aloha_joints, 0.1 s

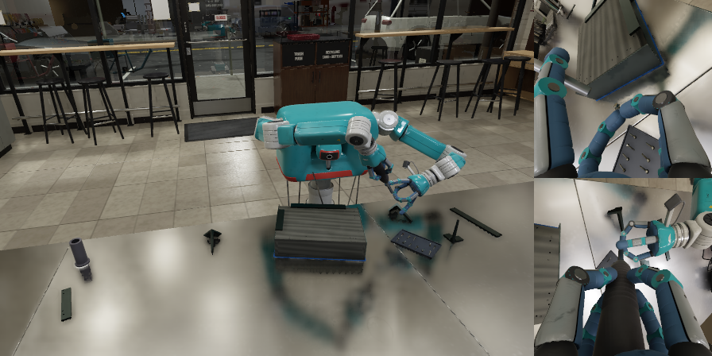R joints 106 30 -71 60 134 -82 14, 492 46 282, -27 56 -78, 78 61 17, 24, tips 0 -18 122, 15 0 123, 0 20 122, -23 0 122. L joints 44 56 -30 107 -67 63 -139, 451 139 137, 0 -87 -50, -100 0 0, 0, tips 0 5 111, 75 0 122, 0 -6 111, -76 0 122. Torso joints 332. Base. Camera 1478 -489 793, -88 13 -45, 16 99 -3
[0.763, 0.974, -0.530, 1.867, -1.172, 1.096, -2.425, 0.00, 0.000, 0.005, 0.111, 0.075, 0.000, 0.122, 0.000, -0.006, 0.111, -0.076, 0.000, 0.122, 1.855, 0.519, -1.246, 1.049, 2.345, -1.423, 0.236, 0.19, 0.000, -0.018, 0.122, 0.015, 0.000, 0.123, 0.000, 0.020, 0.122, -0.023, 0.000, 0.122, 0.332, 0.000, 0.000, 0.000]

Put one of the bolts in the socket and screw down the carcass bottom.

[0.762, 0.974, -0.530, 1.868, -1.172, 1.095, -2.425, 0.00, 0.000, 0.002, 0.109, 0.075, 0.000, 0.122, 0.000, 0.002, 0.104, -0.075, 0.000, 0.122, 1.844, 0.510, -1.214, 1.035, 2.320, -1.450, 0.094, 0.08, -0.002, 0.004, 0.109, -0.002, 0.006, 0.114, -0.009, -0.016, 0.095, 0.015, 0.007, 0.092, 0.332, 0.000, 0.000, 0.000]
